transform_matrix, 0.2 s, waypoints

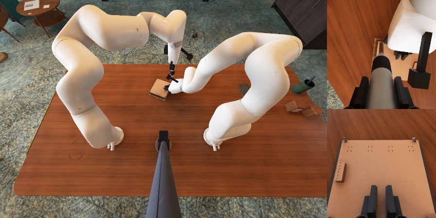R 413 -27 57, 31 71 -64, 92 -40 0, 10. L 465 -57 232, 0 0 -100, -96 26 0, 31. Camera -100 0 786, 42 0 -91, 0 -100 0
right matrix: 0.253 0.917 0.309 0.413 0.584 -0.399 0.707 -0.027 0.771 0.001 -0.637 0.057; gripper: 0.010
left matrix: -0.264 -0.965 -0.004 0.465 -0.965 0.264 0.003 -0.057 -0.002 0.004 -1.000 0.232; gripper: 0.031

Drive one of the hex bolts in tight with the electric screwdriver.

right matrix: 0.259 0.917 0.304 0.411 0.589 -0.399 0.703 -0.028 0.766 -0.003 -0.643 0.053
left matrix: -0.264 -0.965 -0.003 0.466 -0.965 0.264 0.002 -0.058 -0.001 0.003 -1.000 0.244; gripper: 0.000
